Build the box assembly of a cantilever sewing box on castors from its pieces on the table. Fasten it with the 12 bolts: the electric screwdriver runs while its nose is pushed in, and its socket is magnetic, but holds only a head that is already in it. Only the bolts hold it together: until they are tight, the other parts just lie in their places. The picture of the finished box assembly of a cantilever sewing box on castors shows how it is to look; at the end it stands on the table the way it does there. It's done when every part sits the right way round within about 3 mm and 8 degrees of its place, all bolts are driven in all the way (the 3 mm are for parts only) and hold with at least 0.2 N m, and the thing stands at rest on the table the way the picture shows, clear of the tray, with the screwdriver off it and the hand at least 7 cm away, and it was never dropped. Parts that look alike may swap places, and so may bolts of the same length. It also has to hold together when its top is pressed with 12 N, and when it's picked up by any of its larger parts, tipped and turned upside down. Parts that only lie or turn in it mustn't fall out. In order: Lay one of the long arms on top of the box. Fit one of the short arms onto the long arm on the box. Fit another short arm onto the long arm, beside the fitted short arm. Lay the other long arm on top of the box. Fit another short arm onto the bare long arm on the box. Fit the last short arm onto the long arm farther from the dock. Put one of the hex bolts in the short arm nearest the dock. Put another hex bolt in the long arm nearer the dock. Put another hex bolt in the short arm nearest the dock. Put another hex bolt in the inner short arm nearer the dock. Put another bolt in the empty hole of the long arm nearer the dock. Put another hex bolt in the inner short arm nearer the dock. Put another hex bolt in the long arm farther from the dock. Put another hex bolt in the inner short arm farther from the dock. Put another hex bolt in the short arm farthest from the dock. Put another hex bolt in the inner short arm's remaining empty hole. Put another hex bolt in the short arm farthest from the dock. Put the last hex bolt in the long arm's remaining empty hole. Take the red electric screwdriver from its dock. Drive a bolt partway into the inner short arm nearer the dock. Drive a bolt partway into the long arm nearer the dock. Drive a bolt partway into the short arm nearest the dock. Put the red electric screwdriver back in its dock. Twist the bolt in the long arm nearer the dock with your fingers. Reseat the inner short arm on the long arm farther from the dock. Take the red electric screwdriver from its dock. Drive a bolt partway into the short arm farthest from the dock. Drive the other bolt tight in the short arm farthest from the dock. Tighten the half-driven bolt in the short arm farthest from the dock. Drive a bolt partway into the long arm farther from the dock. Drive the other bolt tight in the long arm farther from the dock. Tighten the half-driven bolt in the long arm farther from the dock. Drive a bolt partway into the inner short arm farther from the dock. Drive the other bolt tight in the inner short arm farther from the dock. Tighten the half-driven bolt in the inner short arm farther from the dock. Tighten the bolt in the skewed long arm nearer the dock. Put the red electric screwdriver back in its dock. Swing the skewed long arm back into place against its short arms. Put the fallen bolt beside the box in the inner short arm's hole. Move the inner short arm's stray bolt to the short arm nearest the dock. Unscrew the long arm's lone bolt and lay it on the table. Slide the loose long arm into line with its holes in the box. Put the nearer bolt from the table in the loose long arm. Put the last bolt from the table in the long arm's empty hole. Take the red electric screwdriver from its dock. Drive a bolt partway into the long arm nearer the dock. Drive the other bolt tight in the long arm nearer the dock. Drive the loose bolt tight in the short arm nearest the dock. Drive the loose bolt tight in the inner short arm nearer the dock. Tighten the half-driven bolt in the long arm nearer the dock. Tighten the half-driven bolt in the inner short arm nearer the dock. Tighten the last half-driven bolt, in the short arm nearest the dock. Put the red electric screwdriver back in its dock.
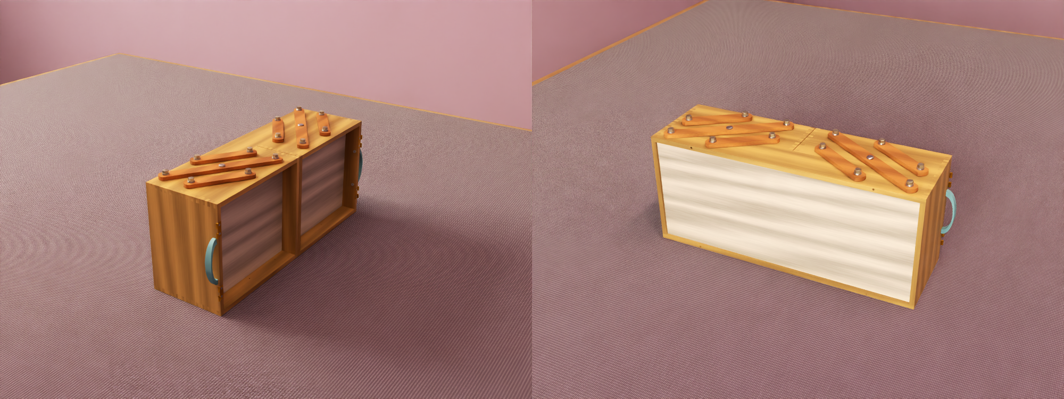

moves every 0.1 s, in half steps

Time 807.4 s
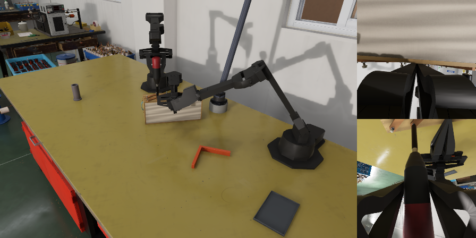C530 R477602519505568427599506512036 L497639530496540592400497497000

R493490497498502499500
R494494495
R493500497500502500500
R493510497504502500500
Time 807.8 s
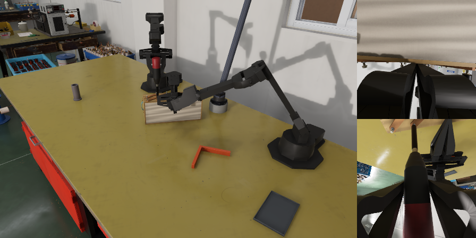C530 R477602519505568427599506512036 L497639530496540592400497497000

R495514498
R496512498
R498510499504500500500
R497512501
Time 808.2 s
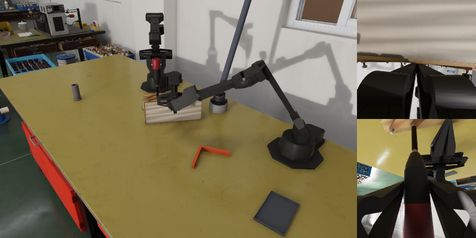C530 R477603518505569427599505512036 L497639530496540592400497497000

R499514502
hold
R497514501
hold
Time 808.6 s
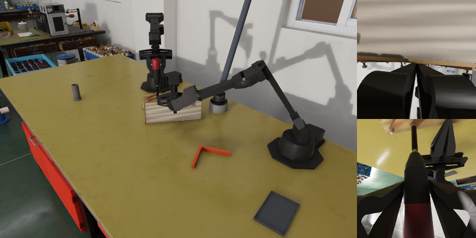C530 R477603518505569427599505512036 L497639530496540592400497497000

hold
hold
hold
hold
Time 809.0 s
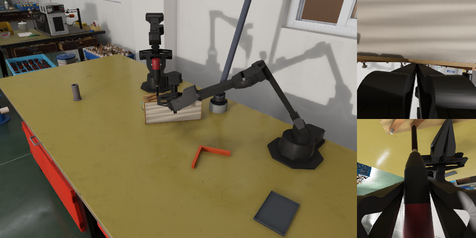C530 R477604518505569428599505513036 L497639530496540592400497497000

R499514502
R500514500
hold
hold
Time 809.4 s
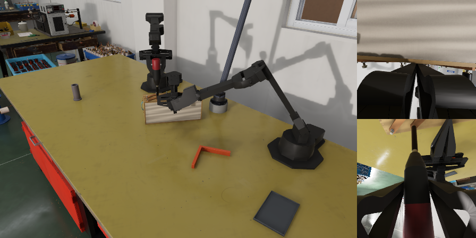C530 R477604518505569428599505513036 L497639530496540592400497497000

R499500502500502500500
R498478504494500499500
R500466504491500500500
R500464504489500500500
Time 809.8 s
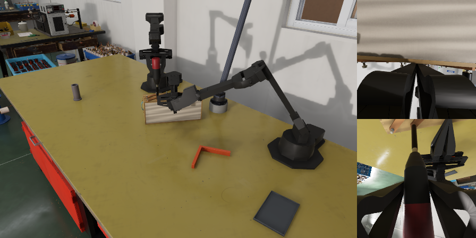C530 R477603518505568427599505512036 L497639530496540592400497497000

R499466502
R499466502489500500500
hold
hold
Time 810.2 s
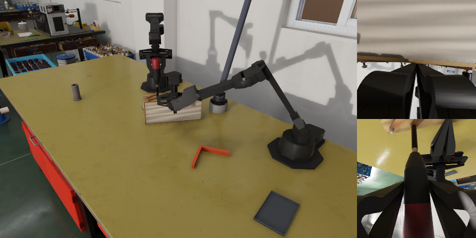C530 R477603518505568427599505512036 L497639530496540592400497497000

hold
hold
hold
hold
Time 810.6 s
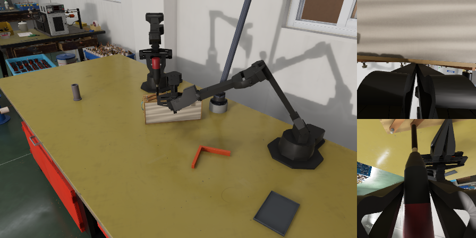C530 R477603518505568427599505512036 L497639530496540592400497497000

hold
R499462502
R499452497487500499500
R500440496483500499500
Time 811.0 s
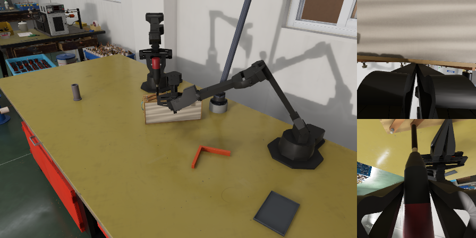C530 R477603518505568427599505512036 L497639530496540592400497497000

R499430493
R499422493
R498418495
R497422497
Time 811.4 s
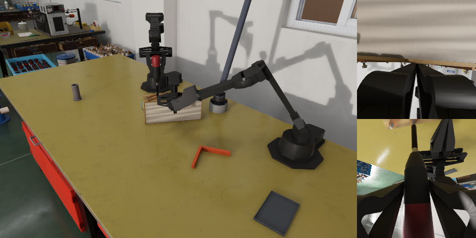C530 R477600518505567426599505512036 L497639530496540592400497497000

R497432501
R497436503487500499500
hold
hold
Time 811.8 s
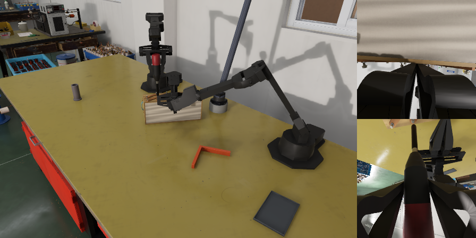C530 R477599518506568427599505512036 L497639530496540592400497497000

hold
hold
hold
hold
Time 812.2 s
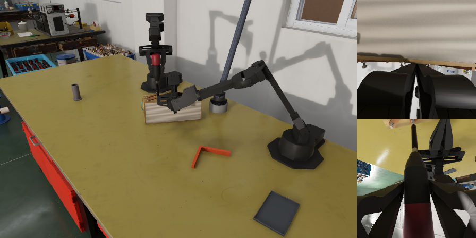C530 R477599518506568427599505512036 L497639530496540592400497497000

hold
hold
hold
hold
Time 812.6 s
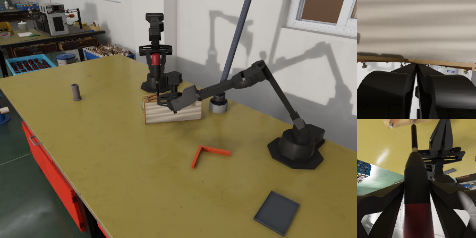C530 R477599518506568427599505512036 L497639530496540592400497497000

hold
hold
hold
hold
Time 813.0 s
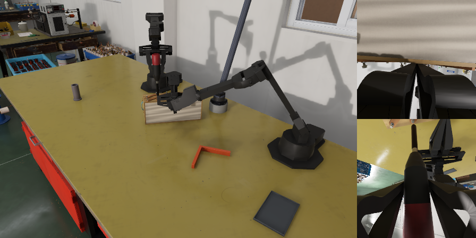C530 R477599518506568427599505512036 L497639530496540592400497497000

hold
hold
hold
hold
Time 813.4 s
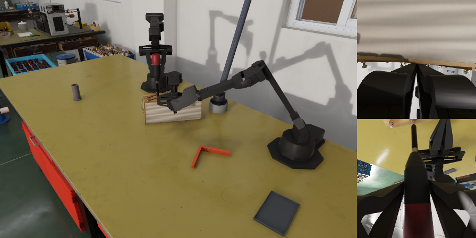C530 R477599518506568427599505512036 L497639530496540592400497497000

hold
hold
hold
hold
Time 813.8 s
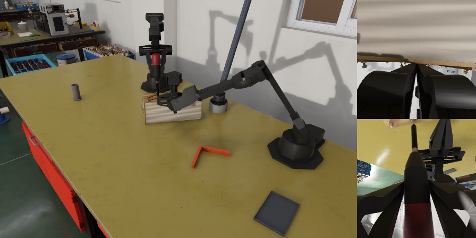C530 R477599518506568427599505512036 L497639530496540592400497497000

hold
hold
hold
hold
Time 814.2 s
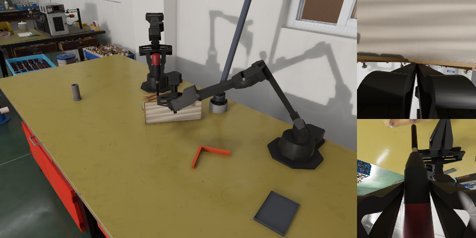C530 R477598518506568427599505512036 L497639530496540592400497497000

hold
hold
hold
hold
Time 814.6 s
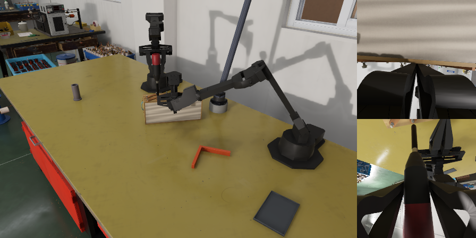C530 R477598518506568427599505512036 L497639530496540592400497497000

hold
hold
hold
hold
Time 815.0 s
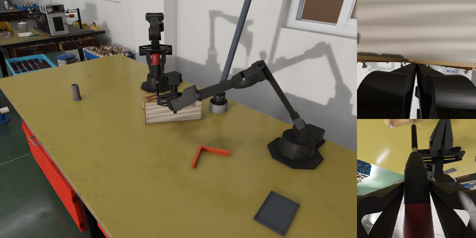C530 R477598518506568426599505512036 L497639530496540592400497497000

hold
hold
hold
hold
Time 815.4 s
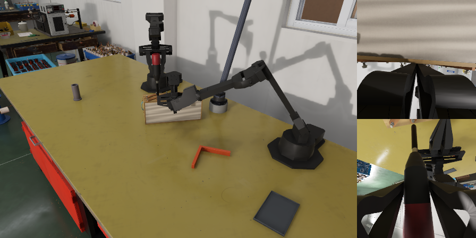C530 R477598518506568426599505512036 L497639530496540592400497497000

hold
hold
hold
hold
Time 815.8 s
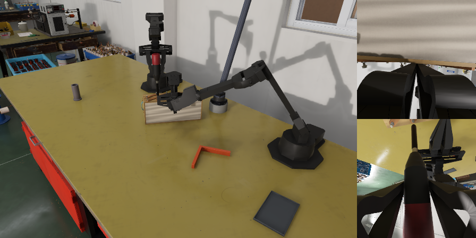C530 R477598518506568426599505512036 L497639530496540592400497497000

hold
hold
hold
hold
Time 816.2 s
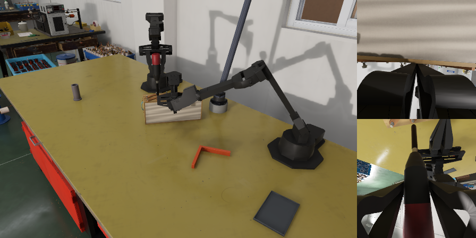C530 R477598518506567426599505512036 L497639530496540592400497497000

hold
hold
hold
hold
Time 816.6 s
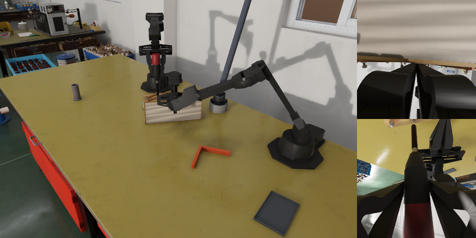C530 R477598518506567426599505512036 L497639530496540592400497497000

hold
hold
hold
hold
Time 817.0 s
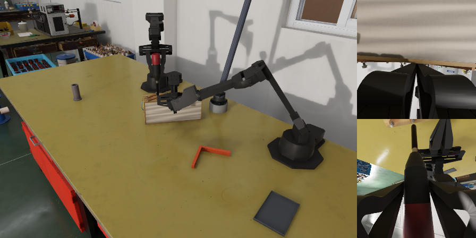C530 R477598518506567426599505512036 L497639530496540592400497497000

hold
hold
hold
hold
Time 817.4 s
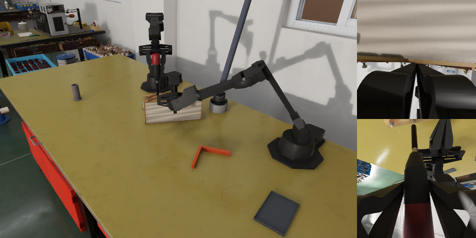C530 R477598518506567426599505512036 L497639530496540592400497497000

hold
hold
hold
hold
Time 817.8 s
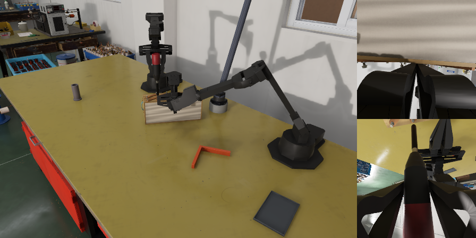C530 R477598518506567426599505512036 L497639530496540592400497497000

hold
hold
hold
hold
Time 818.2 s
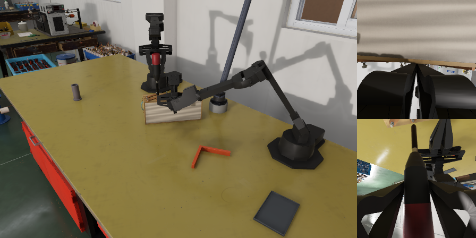C530 R477598518506567426599505512036 L497639530496540592400497497000

hold
hold
hold
hold
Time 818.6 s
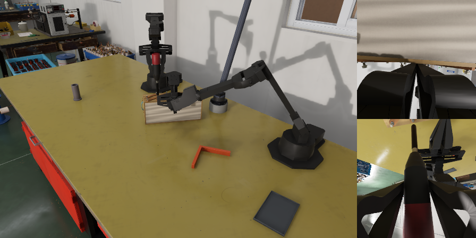C530 R477598518506567426599505512036 L497639530496540592400497497000

hold
hold
hold
R495450498487502499500
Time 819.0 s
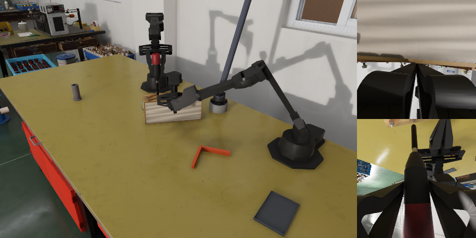C530 R477598518506567426599505512036 L497639530496540592400497497000

R487452494487504499500
R474454489489506500500
R455454482491512500500
R439456479493516501500
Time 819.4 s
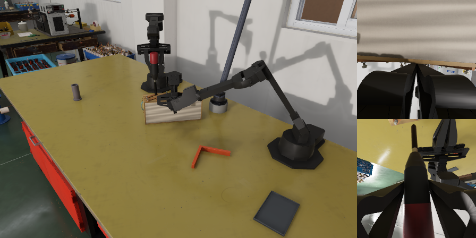C530 R475597518504567426599505510036 L497639530496540592400497497000

R431464478495516502500
R434468481495516502500
R447476485
R465482489493508501500
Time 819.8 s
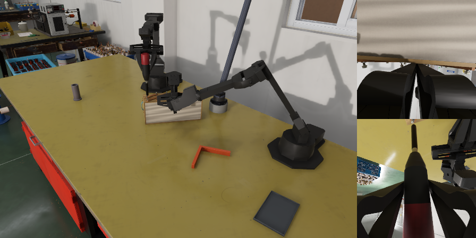C530 R464598516497569428600506502036 L497639530496540592400497497000

R482482492
R492482494494502499500
R495482496
hold
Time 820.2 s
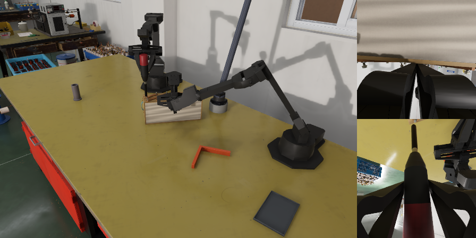C530 R463598515497569428600506501036 L497639530496540592400497497000

hold
hold
hold
hold
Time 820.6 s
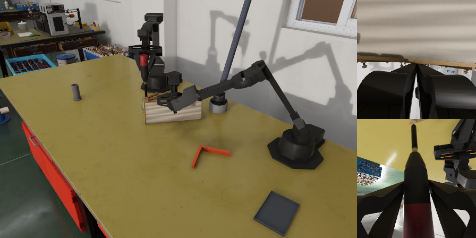C530 R463598515497569428600506501036 L497639530496540592400497497000

hold
hold
hold
hold
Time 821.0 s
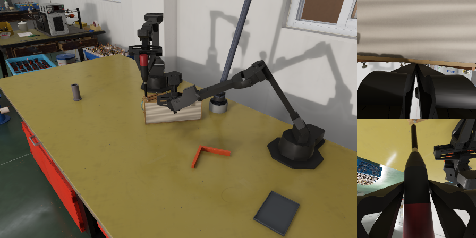C530 R463598515497569428600506501036 L497639530496540592400497497000

hold
hold
hold
hold
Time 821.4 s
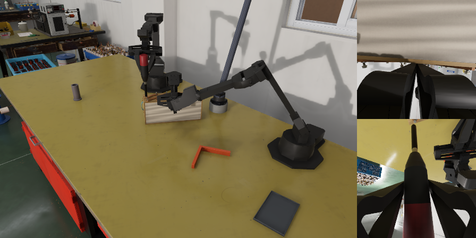C530 R463598515497569428600506501036 L497639530496540592400497497000

hold
hold
hold
hold
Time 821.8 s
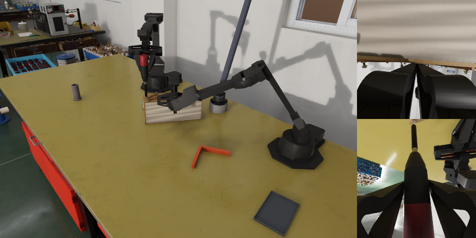C530 R463598515497569428600506501036 L497639530496540592400497497000

hold
hold
hold
hold
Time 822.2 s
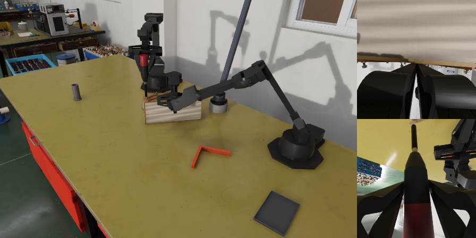C530 R463598515497569428600506501036 L497639530496540592400497497000

hold
hold
hold
hold
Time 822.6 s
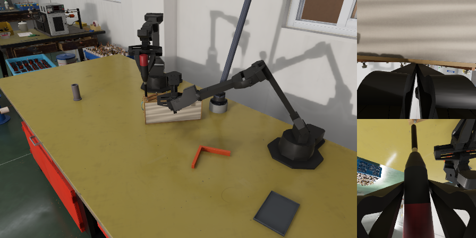C530 R463598515497569428600506501036 L497639530496540592400497497000

hold
hold
hold
hold
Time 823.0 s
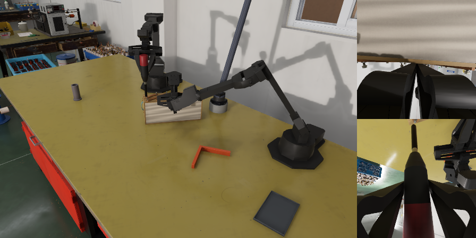C530 R463598515497569428600506501036 L497639530496540592400497497000

hold
hold
hold
hold
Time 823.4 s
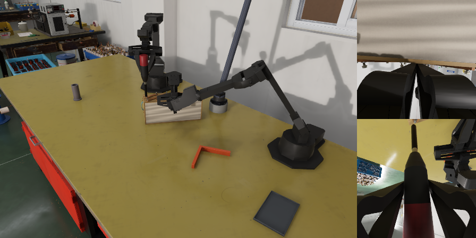C530 R463598515497569428600506501036 L497639530496540592400497497000

hold
hold
hold
hold
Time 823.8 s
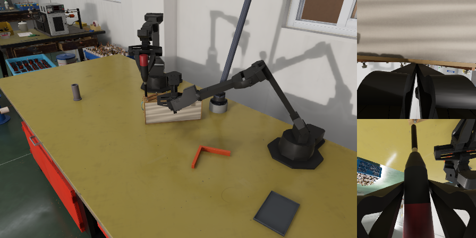C530 R463598515497569428600506501036 L497639530496540592400497497000

hold
hold
hold
hold
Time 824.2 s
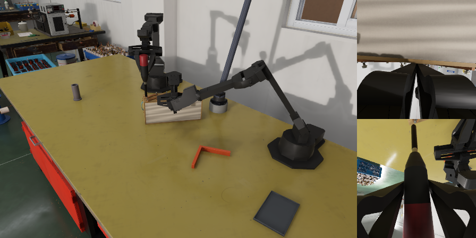C530 R463599515497569428600506501036 L497639530496540592400497497000

hold
R495478498
R491480496
R487486494493504501500
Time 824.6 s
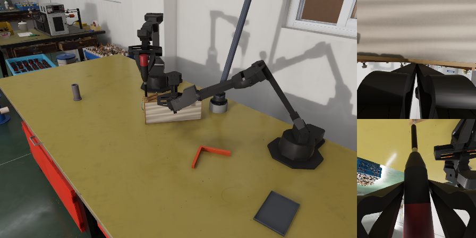C530 R463599515497569428600506501036 L497639530496540592400497497000

R482490492
R482494492493504501500
R487496494492504499500
R493496497
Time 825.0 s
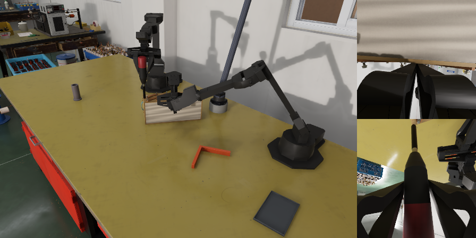C530 R462601514495569428600506500036 L497639530496540592400497497000

R499492497
R503484499492500499500
R506476501491498500500
R510470502489498500500
